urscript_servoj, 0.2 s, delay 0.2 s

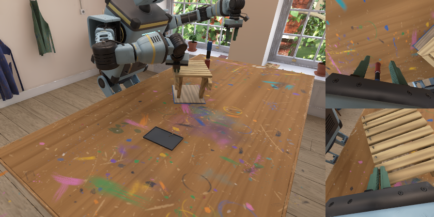R joints 115 47 -83 109 -58 74 119, 425 -103 189, -31 54 -78, 87 49 0, 6. L joints 139 60 -91 89 100 -105 1, 521 400 281, 0 -1 -100, -49 -87 0, 52. Torso joints 372. Base. Camera 974 -1011 563, -50 71 -50, 81 58 2
servoj([2.0125, 0.8135, -1.4488, 1.9046, -1.0189, 1.2979, 2.0851]) # right
rq_move(241) # right
servoj([2.4182, 1.0489, -1.5938, 1.5613, 1.7417, -1.8337, 0.0202]) # left
rq_move(135) # left
set_torso([0.372])
set_base([0.000, 0.000, 0.0000])

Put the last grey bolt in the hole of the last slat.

servoj([2.0128, 0.8163, -1.4494, 1.9085, -1.0211, 1.2931, 2.0919]) # right
rq_move(206) # right
servoj([2.4181, 1.0489, -1.5937, 1.5609, 1.7423, -1.8340, 0.0192]) # left
set_base([0.000, 0.000, -0.0001])
